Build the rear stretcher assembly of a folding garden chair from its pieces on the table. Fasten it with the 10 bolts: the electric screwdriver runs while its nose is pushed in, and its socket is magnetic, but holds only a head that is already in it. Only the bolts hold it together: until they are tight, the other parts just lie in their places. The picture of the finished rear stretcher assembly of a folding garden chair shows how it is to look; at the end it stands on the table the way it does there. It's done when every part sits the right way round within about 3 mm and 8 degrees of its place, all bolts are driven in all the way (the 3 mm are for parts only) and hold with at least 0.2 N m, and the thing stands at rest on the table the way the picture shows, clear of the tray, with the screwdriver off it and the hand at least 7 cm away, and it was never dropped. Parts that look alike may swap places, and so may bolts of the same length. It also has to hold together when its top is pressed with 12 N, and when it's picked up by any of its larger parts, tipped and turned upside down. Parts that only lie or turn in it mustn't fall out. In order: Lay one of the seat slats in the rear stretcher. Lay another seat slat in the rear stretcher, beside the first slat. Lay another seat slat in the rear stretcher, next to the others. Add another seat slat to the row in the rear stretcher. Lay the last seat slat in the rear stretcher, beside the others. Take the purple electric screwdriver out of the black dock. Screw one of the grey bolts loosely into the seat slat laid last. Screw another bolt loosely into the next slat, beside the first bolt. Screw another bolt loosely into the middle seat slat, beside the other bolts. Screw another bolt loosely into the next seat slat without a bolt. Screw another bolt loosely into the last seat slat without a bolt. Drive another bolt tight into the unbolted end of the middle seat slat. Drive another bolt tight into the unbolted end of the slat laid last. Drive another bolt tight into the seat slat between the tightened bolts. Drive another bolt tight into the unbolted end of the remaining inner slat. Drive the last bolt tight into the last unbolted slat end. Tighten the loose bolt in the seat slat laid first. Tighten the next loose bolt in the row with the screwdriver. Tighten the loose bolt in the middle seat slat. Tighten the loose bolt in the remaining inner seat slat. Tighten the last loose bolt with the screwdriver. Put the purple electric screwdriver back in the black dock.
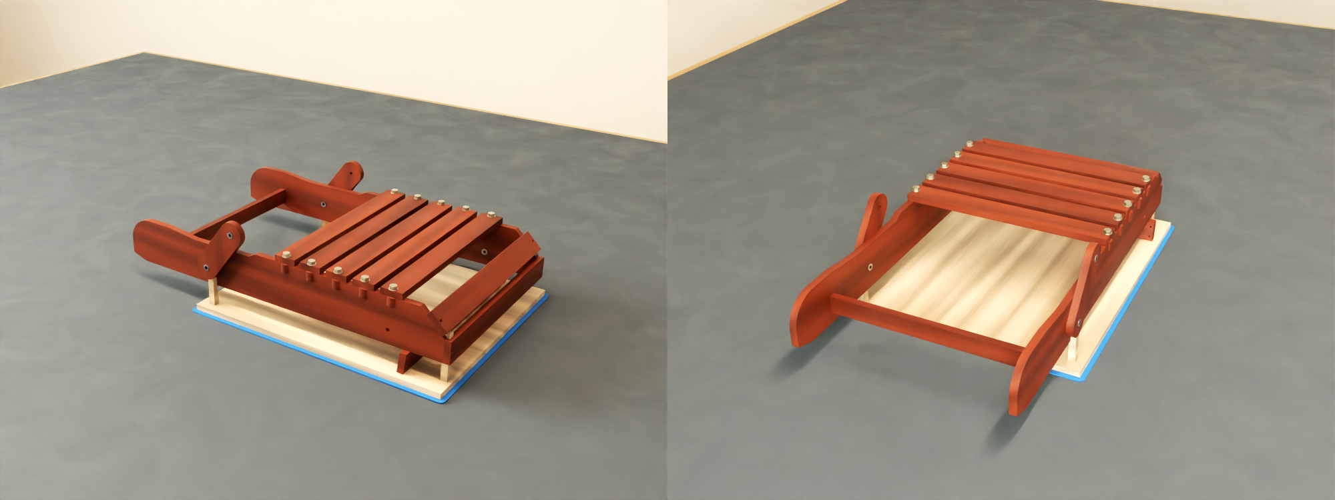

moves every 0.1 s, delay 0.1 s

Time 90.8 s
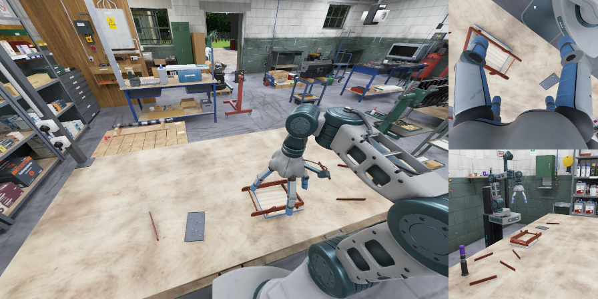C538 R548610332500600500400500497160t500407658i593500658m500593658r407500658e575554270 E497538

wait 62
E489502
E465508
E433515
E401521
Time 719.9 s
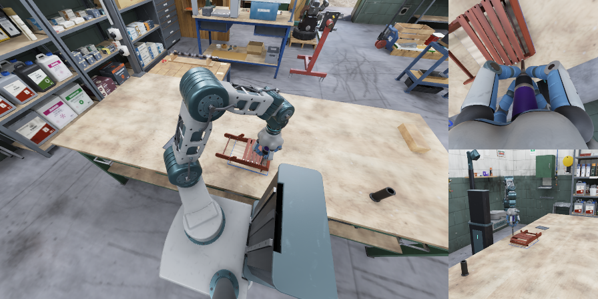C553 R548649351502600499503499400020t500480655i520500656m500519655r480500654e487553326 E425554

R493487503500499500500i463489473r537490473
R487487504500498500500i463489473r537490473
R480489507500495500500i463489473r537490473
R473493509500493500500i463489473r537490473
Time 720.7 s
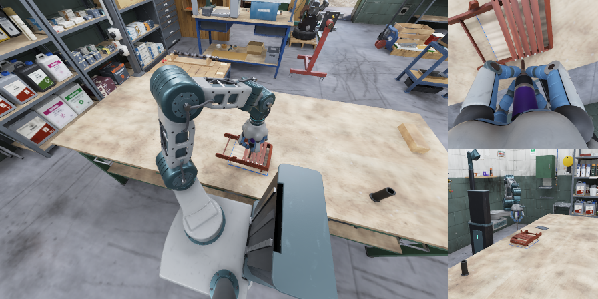C553 R529642357503600500518499402020t500480655i520500656m500519655r480500654e472550322 E425554

R450499517500489501500i463489473r537490473
R450500516500488501500i463489473r537490473
R451499516500487500500t500526484i463489472r537490472
R451499516500486500500i463489472r537490472
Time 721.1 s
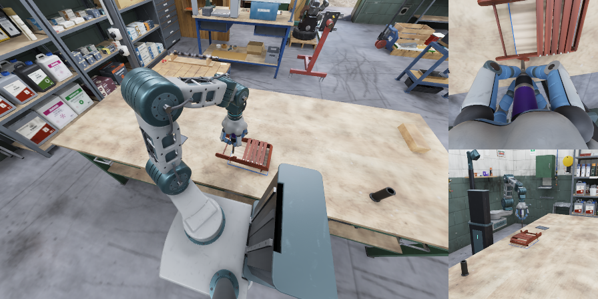C553 R508642365503600500535499406020t500480655i520500656m500519655r480500654e461549318 E425554

R450499516500486501500i463489473r537490473
R450499516500486501500t500525485i463489473r537490473
R451499517500485500500i463489473r537490473
R451498518500485500500i463489473r537490473
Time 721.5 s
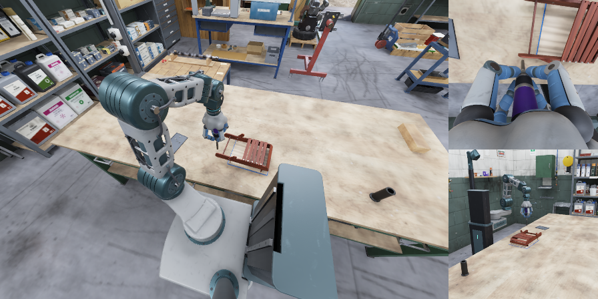C553 R487642372503600500554499416020t500480655i520500656m500519655r480500654e453548314 E425554

R451499518500485501500t500526484i463489472r537490472
R451501517500485501500i463489472r537490472
R451501517501485501500i463489473r537490473
R451500517501485501500t500525485i463489473r537490473
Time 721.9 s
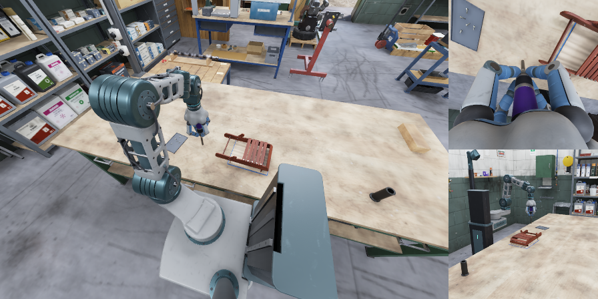C553 R466642380503600501571499430020t500480655i520500656m500519655r480500654e448549315 E425554

R451500517500485500500i463489473r537490473
R451500517500485500500i463489473r537490473
R451499517501486501500i463489473r537490473
R452498517501487501500i463489473r537490473
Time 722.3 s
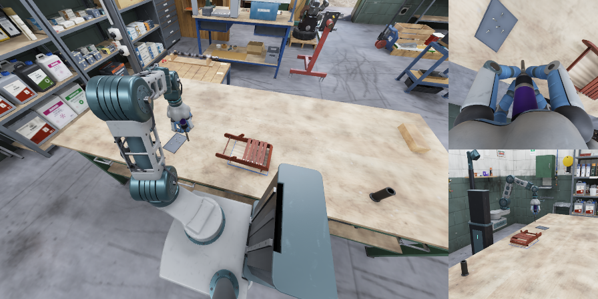C553 R445643388503600501585499447020t500480655i520500656m500519655r480500654e444551319 E425554

R454499517500487500500i463489473r537490473
R457502516500487500500i463489473r537490473
R462505514500488501500i463489473r537490473
R468509511501489501500t500526484i463489472r537490472
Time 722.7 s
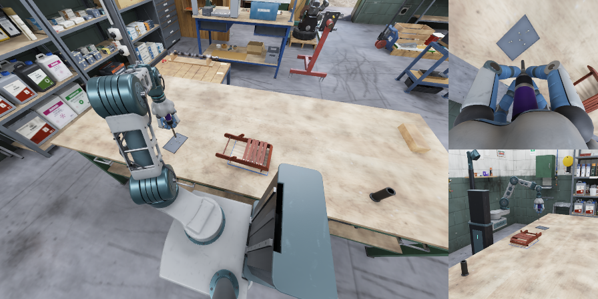C553 R425643395502600501594498465020t500480655i520500656m500519655r480500654e437554326 E425554

R476516509501490501500i463489472r537490472
R482522507500490501500i463489473r537490473
R488527505500492500500t500525485i463489473r537490473
R493529502501493500500i463489473r537490473
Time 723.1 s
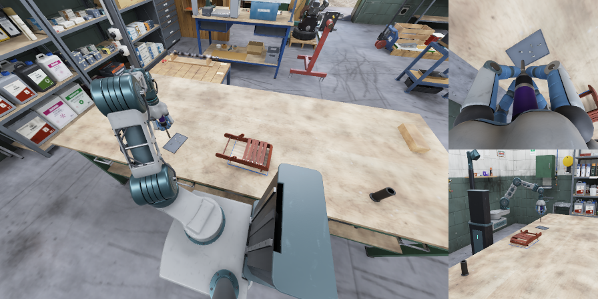C553 R415651399501600501598499479020t500480655i520500656m500519655r480500654e433558333 E425554

R497527500501495501500i463489473r537490473
R500521499501497501500t500526484i463489472r537490472
R502515499500498500500i463489472r537490472
R500509499i463489473r537490473
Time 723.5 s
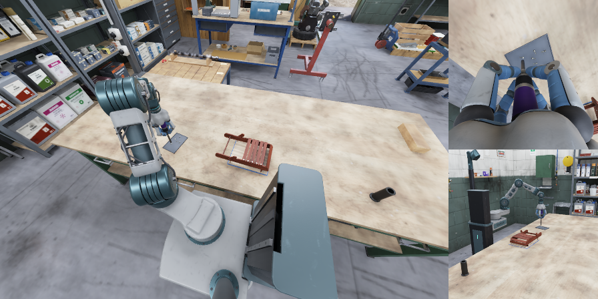C553 R414662399501600502599499486020t500480655i520500656m500519655r481500654e431562337 E425554

R500504499t500525485i463489473r537490473
Ri463489473r537490473
R501499500i463489473r537490473
Rt500526484i463489472r537490472
Ri463489472r537490472
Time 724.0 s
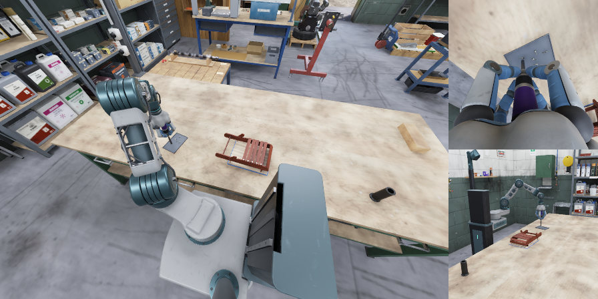C553 R414664399501600502599499486020t500480655i520500656m500519655r481500654e431563338 E425554

Ri463489473r537490473
Rt500525485i463489473r537490473
Ri463489473r537490473
Ri463489473r537490473
Rt500526484i463489472m500473482r537490473
Ri463489472r537490473
Ri463489473r537490473
Rt500525485i463489473r537490473
Ri463489473r537490473
Ri463489473r537490473
Rt500526484i463489472r537490473
Ri463489472r536490473
Ri463489473r536490473
Rt500525485i463489473r537490473
Ri463489472r537490473
Ri463489472r536490473
Rt500526484i463489472r536490473
Ri463489472r536490473
Ri463489472r536490473
Rt500525485i463489472r536490473
Ri463489472r536490473
Ri463489472r536490473
Rt500526484i463489472r536490473
Ri463489472r536490473
Ri463489472r536490473
Rt500525485i463489472r536490473
Ri463489472r536490473
Ri463489472r536490473
Rt500526484i463489472r536490473
Ri463489472r536490473
Ri463489472r536490473
Rt500525485i463489472r536490473
Ri463489472r536490473
Ri463489472r536490473
Rt500526484i463489472r536490473
Ri463489472r536490473
Ri463489472r536490473
Rt500525485i463489472r536490473
Ri463489472r536490473
Ri463489472r536490473
Rt500526484i463489472r536490473
Ri463489472r536490473
Ri463489472r536490473
Rt500525485i463489472r536490473
Ri463489472r536490473
Ri463489472r536490473
Rt500526484i463489472r536490473
Ri463489472r536490473
R499501503i463489472m500472482r536490473
R497503506t500525485i463489472r536490473
R498504505i463489472r536490473
